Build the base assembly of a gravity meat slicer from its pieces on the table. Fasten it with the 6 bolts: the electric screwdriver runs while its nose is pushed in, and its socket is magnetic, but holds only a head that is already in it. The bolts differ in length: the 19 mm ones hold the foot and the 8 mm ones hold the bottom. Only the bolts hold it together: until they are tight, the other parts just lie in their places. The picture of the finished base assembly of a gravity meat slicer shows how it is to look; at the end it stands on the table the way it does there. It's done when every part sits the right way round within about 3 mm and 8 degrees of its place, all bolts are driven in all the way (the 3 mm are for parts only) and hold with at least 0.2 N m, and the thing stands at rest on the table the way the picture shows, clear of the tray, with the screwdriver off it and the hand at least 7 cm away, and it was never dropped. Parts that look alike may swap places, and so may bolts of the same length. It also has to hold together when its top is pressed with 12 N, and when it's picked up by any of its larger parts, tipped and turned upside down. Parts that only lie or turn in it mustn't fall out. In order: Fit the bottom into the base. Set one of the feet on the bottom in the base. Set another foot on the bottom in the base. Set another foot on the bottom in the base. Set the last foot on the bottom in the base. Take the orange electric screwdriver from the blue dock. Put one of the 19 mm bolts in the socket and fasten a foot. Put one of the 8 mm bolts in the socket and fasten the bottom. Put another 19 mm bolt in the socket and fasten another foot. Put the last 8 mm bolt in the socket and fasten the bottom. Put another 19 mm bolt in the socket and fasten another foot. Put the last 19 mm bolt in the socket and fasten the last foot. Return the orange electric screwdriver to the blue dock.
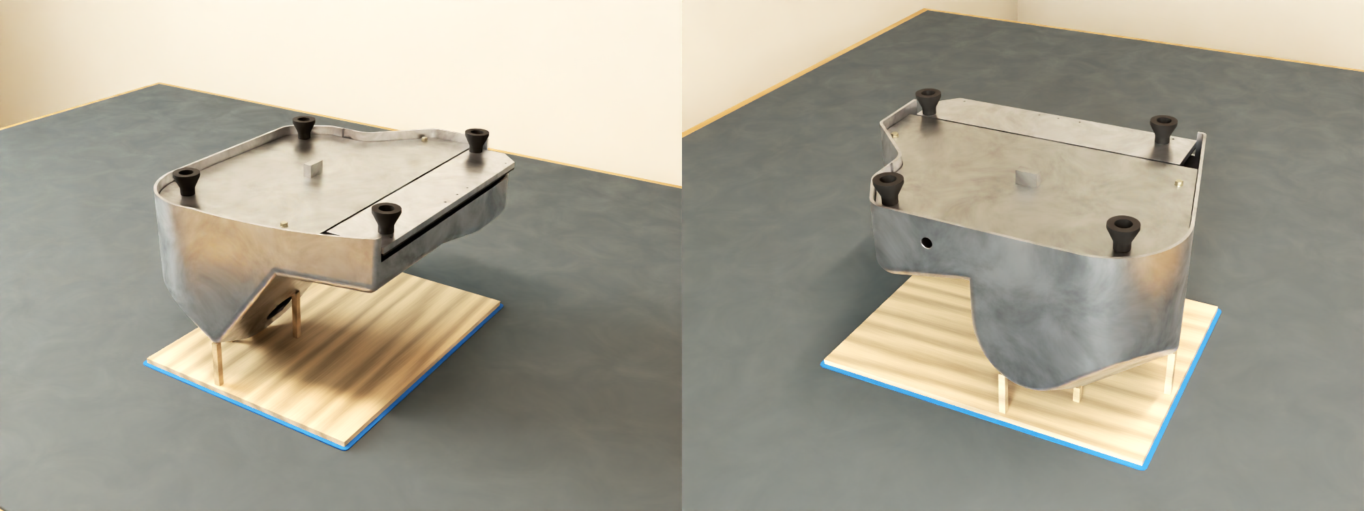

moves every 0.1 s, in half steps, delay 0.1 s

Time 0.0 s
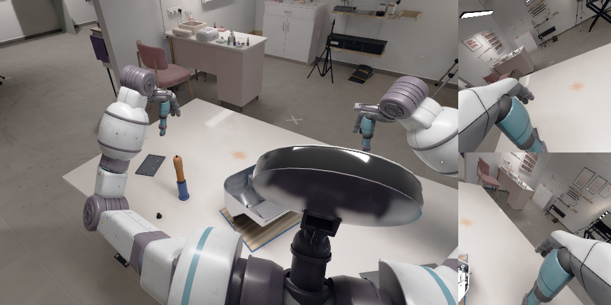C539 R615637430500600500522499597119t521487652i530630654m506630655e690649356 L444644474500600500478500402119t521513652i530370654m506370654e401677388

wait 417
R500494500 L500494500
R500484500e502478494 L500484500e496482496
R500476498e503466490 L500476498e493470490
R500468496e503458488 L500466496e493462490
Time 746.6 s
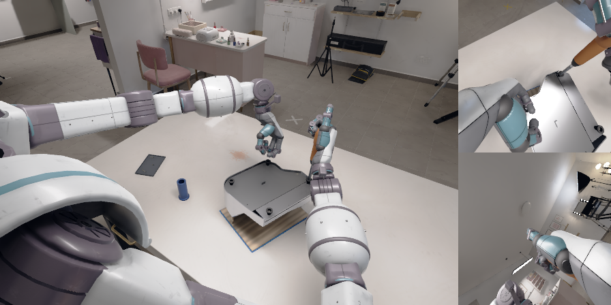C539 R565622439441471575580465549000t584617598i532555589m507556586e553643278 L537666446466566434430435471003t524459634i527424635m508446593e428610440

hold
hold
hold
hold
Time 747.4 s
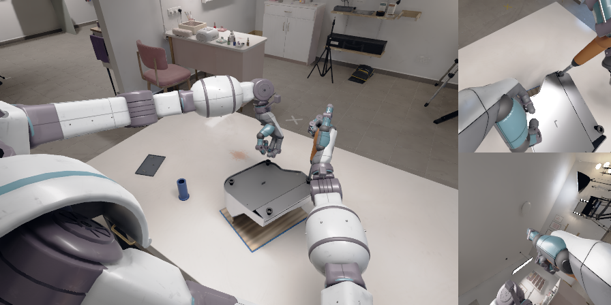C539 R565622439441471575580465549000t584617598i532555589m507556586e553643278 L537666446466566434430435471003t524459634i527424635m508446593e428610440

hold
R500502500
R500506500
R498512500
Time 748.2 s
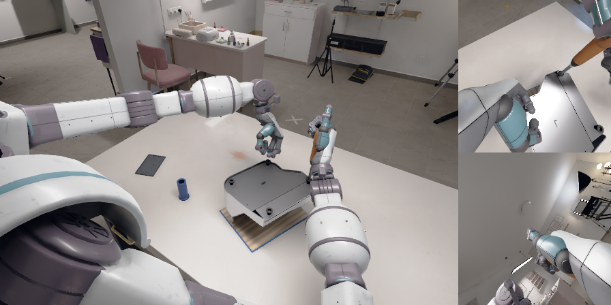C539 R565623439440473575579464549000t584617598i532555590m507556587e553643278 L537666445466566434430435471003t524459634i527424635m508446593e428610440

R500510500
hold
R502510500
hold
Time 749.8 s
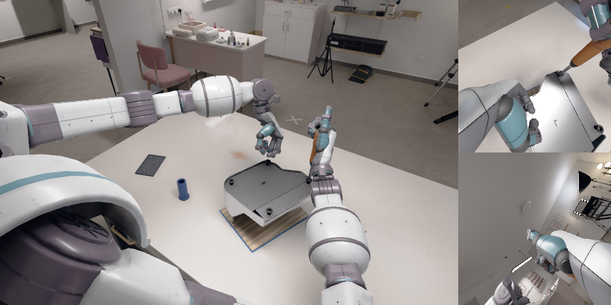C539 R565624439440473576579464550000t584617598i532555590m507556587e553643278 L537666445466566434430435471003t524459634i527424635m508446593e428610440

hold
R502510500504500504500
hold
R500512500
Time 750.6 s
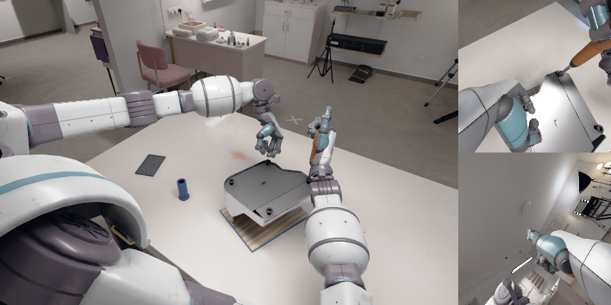C539 R565624439440473575579464549000t584617598i532555590m507556587e553643278 L537666445466566434430435471003t524459634i527424635m508446593e428610440

hold
hold
R502512500
hold
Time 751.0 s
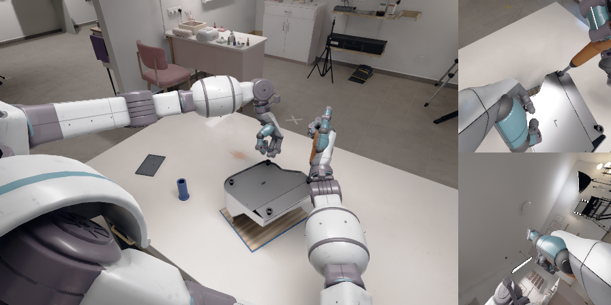C539 R565624439440473575579464549000t584617598i532555589m507556587e553643278 L537666445466566434430435471003t524459634i527424635m508446593e428610440

hold
hold
hold
hold
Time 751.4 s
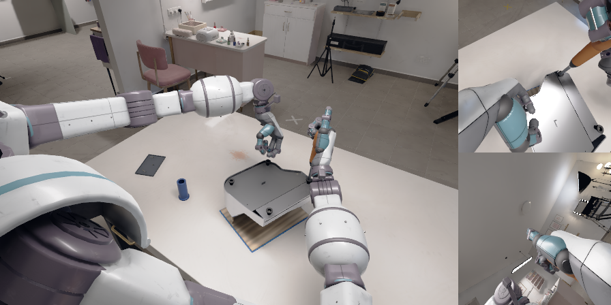C539 R565624439440473575579464549000t584617598i532555589m507556587e553643278 L537666445466567434430435471003t524459634i527424635m508446593e428610440

R502512500
hold
R500512500
hold
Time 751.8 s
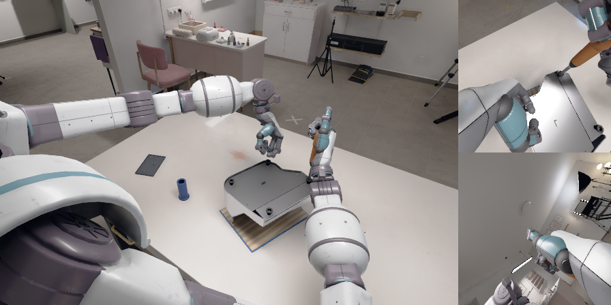C539 R565624439440473575579464549000t584617598i532555590m507556587e553643278 L537666445466567434430435471003t524459634i527424635m508446593e428610440

hold
R502512500
hold
hold
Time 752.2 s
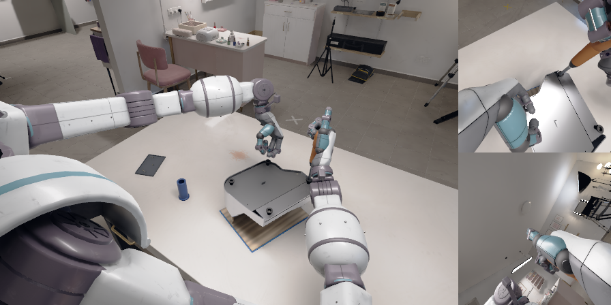C539 R565624439440473575579464549000t584617598i532555590m507556587e553643278 L537666445466567434430435471003t524459634i527424635m508446593e428610440

R500512500
hold
R502512500
R502512500
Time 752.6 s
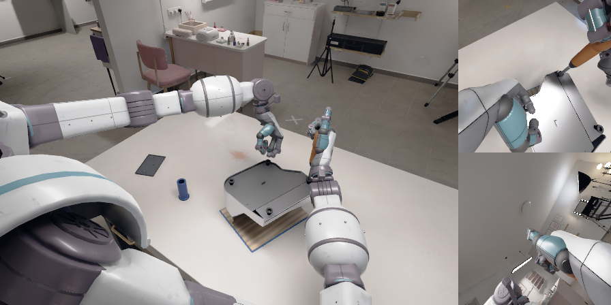C539 R565625439440473575579464549000t584617598i532555589m507556587e553643278 L537666445466567434430435471003t524459634i527424635m508446593e428610440

hold
hold
R500512500
hold
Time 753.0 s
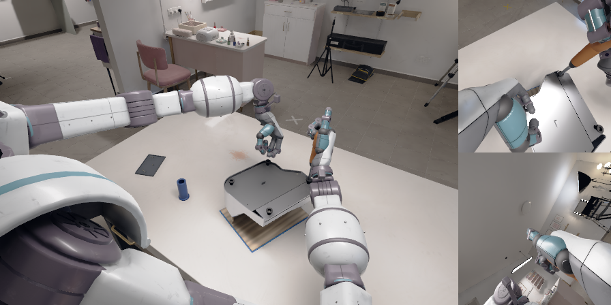C539 R565625439440472575579464550000t584617598i532554589m508555587e553643278 L537666445466567434430435471003t524459634i527424635m508446593e428610440

R502514500i500500495
R502512500502500504500
hold
hold
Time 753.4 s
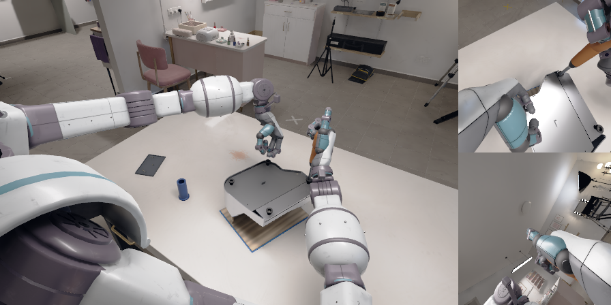C539 R565625439440473575579464550000t585617598i532554589m507555587e553643278 L537666445466567434430435471003t524459634i527424635m508446593e428610440

hold
hold
hold
hold
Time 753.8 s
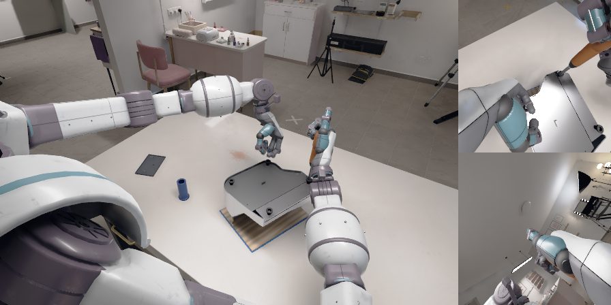C539 R565625439440473575579464550000t585617598i532554589m507555587e553643278 L537666445466567434430435471003t524459634i527424635m508446593e428610440

Re482522505
hold
hold
hold
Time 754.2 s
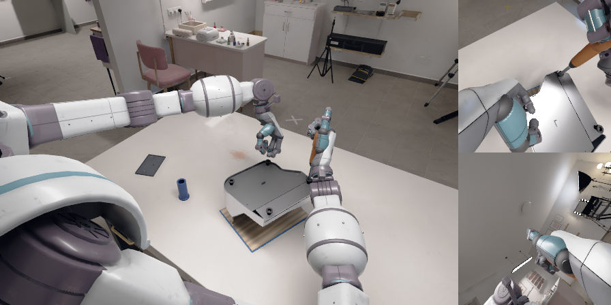C539 R565625439440473575579464550000t585617598i532554589m507555587e551645278 L537666445466567434430435471003t524459634i527424635m508446593e428610440

hold
hold
hold
hold
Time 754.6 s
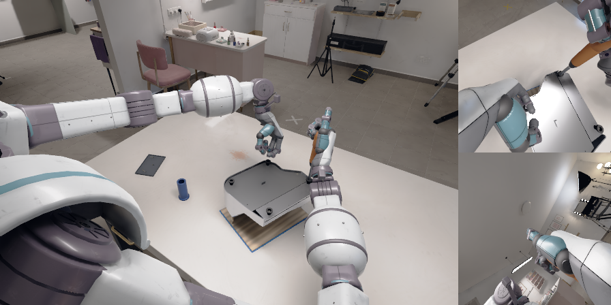C539 R565625439440472575579464549000t585617598i532554589m507555587e551645278 L537666445466567434430435471003t524459634i527424635m508446593e428610440

hold
hold
hold
hold
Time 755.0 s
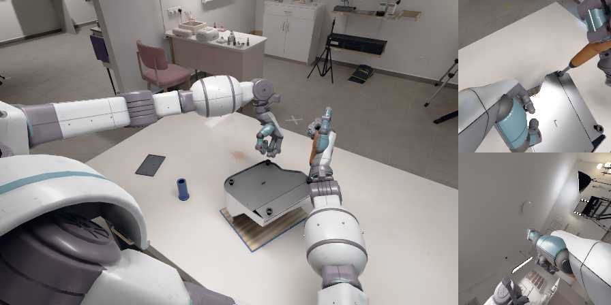C539 R565625439440472575579464549000t585617598i532554589m507555587e551645278 L537666445466567434430435471003t524459634i527424635m508446593e428610440

R502510500
R502506500
R500498500
R500492500
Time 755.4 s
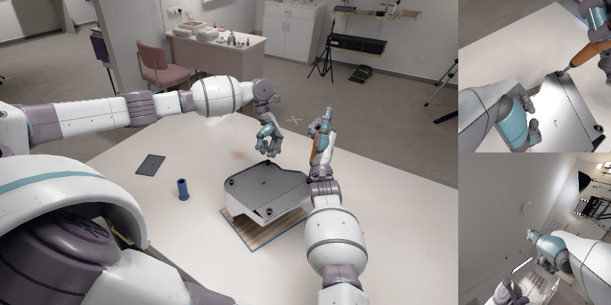C539 R565624439440472575579464549000t585617598i532554589m507555587e551645278 L537666445466567434430435471003t524459634i527424635m508446593e428610440

R500484500
R500474500
R498462498
R498464498
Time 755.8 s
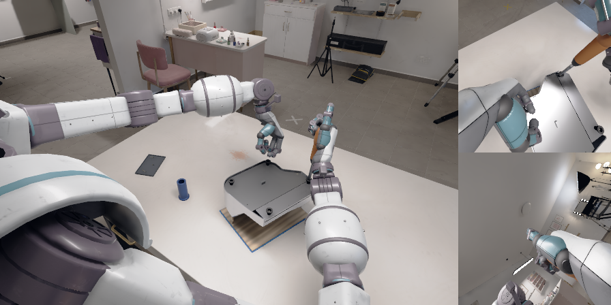C539 R565619439441470575580464549000t584617598i532554589m507555587e552645278 L537666446466567434430435471003t524459634i527424635m508446593e428610440

R498474498
R500484500
hold
hold
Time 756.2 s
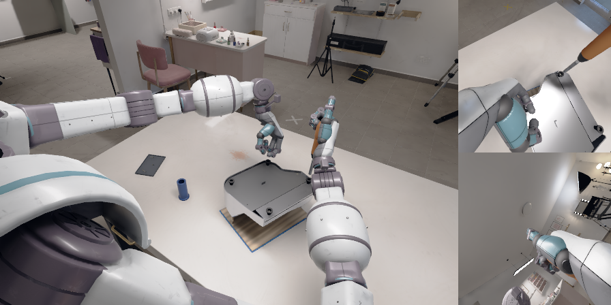C539 R565614439441470575580465549000t585617598i532554589m507555587e553643277 L537666446466567434430435471003t524459634i527424635m508446593e428610440

R500500500
hold
hold
hold
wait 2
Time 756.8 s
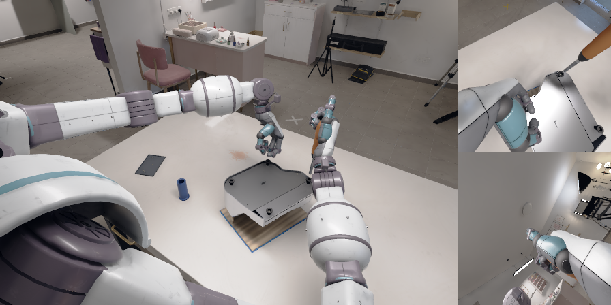C539 R565614439441470575580465549000t584617598i532554589m507555587e553643278 L537666446466567434430435471003t524459634i527424635m508446593e428610440

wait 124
Li500501500
L494500502500502498500
L486502507500506496500
L475504512500512492500
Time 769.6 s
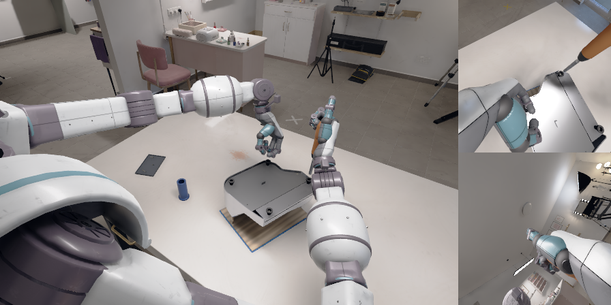C539 R565614439441470575580465549000t584617598i532554589m507555587e553643278 L537666446465567434430435471003t524459634i527425635m508446593e428610440

L463504516499518488500
L447506523497524482500e445512523
L434508528497530478500
L418512535496534474500
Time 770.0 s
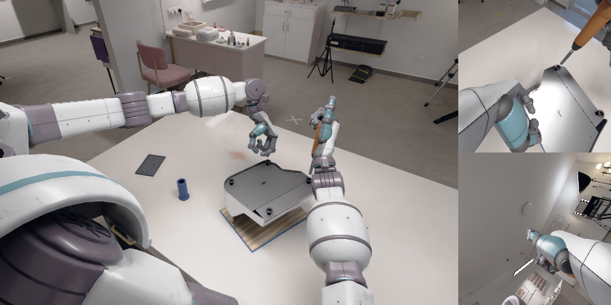C539 R565614439441470575580465549000t584617598i532554589m507555587e553643278 L529667449463570438421442481003t524459634i527425635m508446593e420613444

L408512538494540472500
L402514540494542470500
L404516540494542470500
L404520540496542472500e434514510
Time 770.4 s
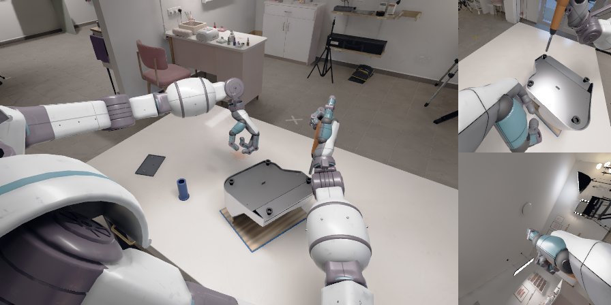C539 R565614439441470575580465549000t584617598i532554589m507555587e553643277 L513670456462575446410457503003t524459634i527425635m508446593e403618448

L404522538496544474500
L404524538499544476500
L406528534499542478500
L408528534501542478500
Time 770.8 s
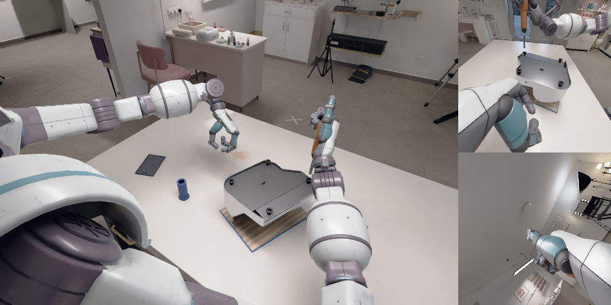C539 R565614439441470575580465549000t584617598i532554589m507555587e553643277 L489675466464584459409479537003t524459634i527425635m508446593e388622449

L408530536501542480500
L406532536501542480500e456500503
L406534534501542480500
L406534534503542480500
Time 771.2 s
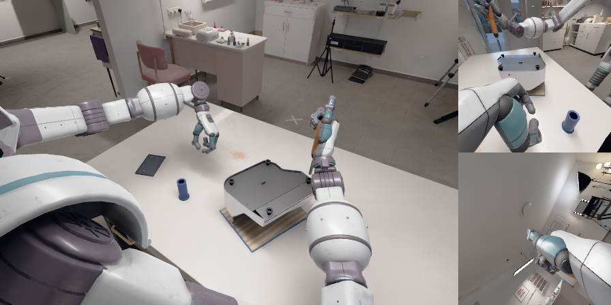C539 R565614439441470575580465549000t584617598i532554589m507555587e553643277 L470682474468590471423493563003t524459634i527425635m508446593e377624449

L406534534503542480500
L406534536503542482500
L408536536503542484500e466494502
L410542536503542484500
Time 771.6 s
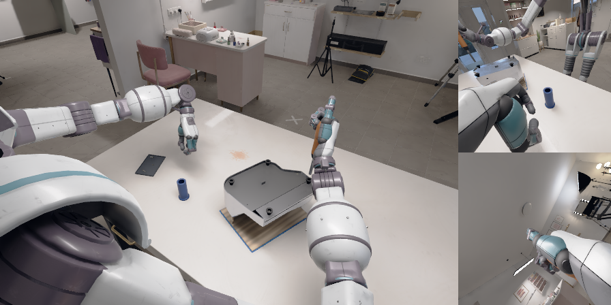C539 R565614439441470575580465549000t584617598i532554589m507555587e553643278 L450689482476595482445502584003t524459634i527425635m508446593e367625449

L410542540503544486500
L410546538503544488500
L414548537503544488500
L420550535503542490500
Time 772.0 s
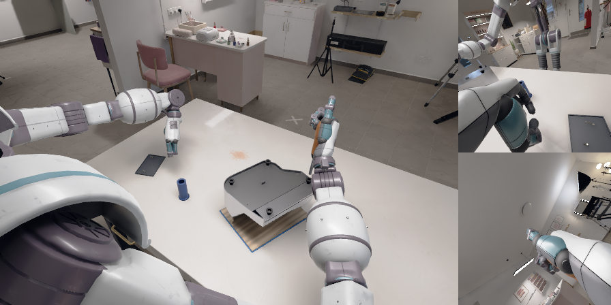C539 R565614439441470575580465549000t584617598i532554589m507555587e553643278 L431699490484598491475505597003t524459634i527425635m508446593e360624449

L428550533503536492500e488496501
L442548528504530494500
L453546523504524494500
L467540516502518496500
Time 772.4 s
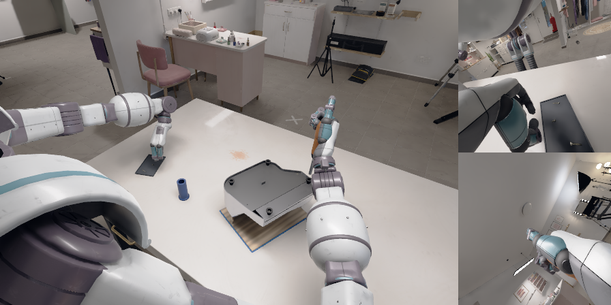C539 R565614439441470575580465549000t584617598i532554589m507555587e553643278 L416710498490599496502504600003t524459634i527425635m508446593e357624449

L479532509502512498500
L492524504
L496518502
L500510500
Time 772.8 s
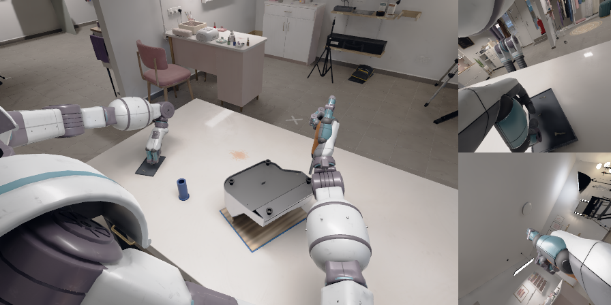C539 R565614439441470575580465549000t584617598i532554589m507555587e553643278 L411717500493600498512503599003t524459634i527425635m508446593e358626448

hold
hold
hold
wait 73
L498502494
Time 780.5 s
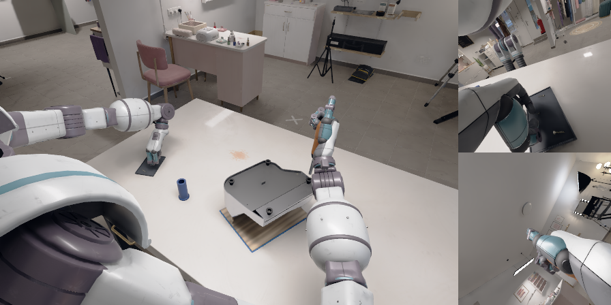C539 R565614439441470575580465549000t584617598i532554589m507555587e553643278 L411718500492600498512503599003t524459634i527425635m508446593e359626448

L495506488
L491512485500498500500
L491514483
L493516486
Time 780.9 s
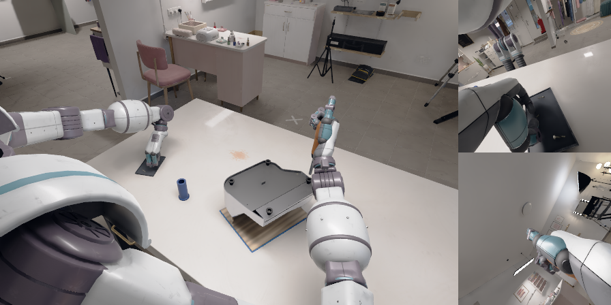C539 R565614439441470575580465549000t584617598i532554589m507555587e553643278 L409720498492600498511503599003t524459634i527425635m508446593e357627447

L498514492
L500512498
L502508500
hold
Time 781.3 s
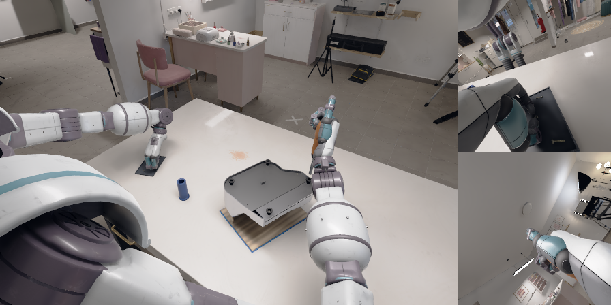C539 R565614439441470575580465549000t584617598i532554589m507555587e553643278 L409723496492600498511503599002t524458633i527425635m508446593e356628446

L500504500
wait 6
Lt500497500i500504500
Lt500496500i500505500
hold
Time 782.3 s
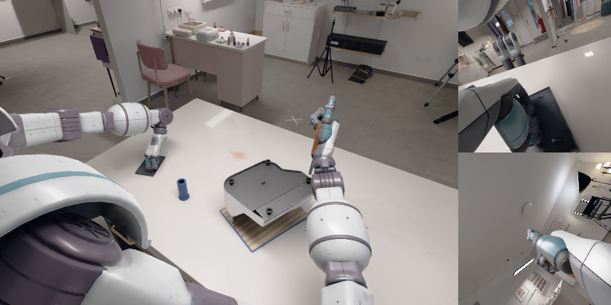C539 R565614439441470575580465549000t584617598i532554589m507555587e552643278 L409723496492600498511503599001t524458633i527426635m508446593e356628446

Lt500497501i501504501
Lt500497501i501504501
Li501504501
Lt500497500i500503500
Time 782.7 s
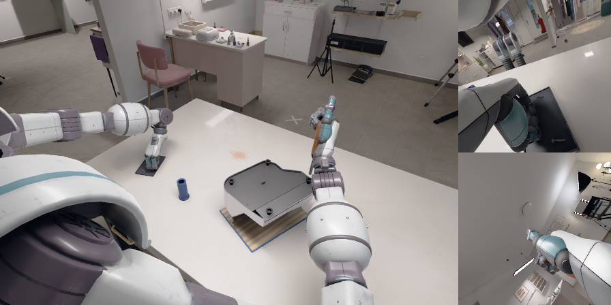C539 R565614439441470575580465549000t584617598i532554589m507555587e553643278 L409723496492600498511503599000t524453633i528432635m508446593e356628446

Lt500496500
Lt500499499i500502499m500500499
Lt500497498i500504498m500500496
Li501505498
